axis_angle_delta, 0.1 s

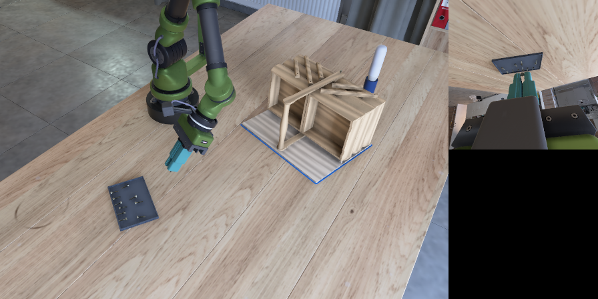R 241 -270 866, -28 -52 -81, 88 -47 0, 6. Camera 708 -728 1533, -41 59 -69, 82 57 1

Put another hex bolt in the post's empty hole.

position: 3.4 3.4 2.1; rotation: 0.89 -0.44 0.11 8.9; gripper: 0.0
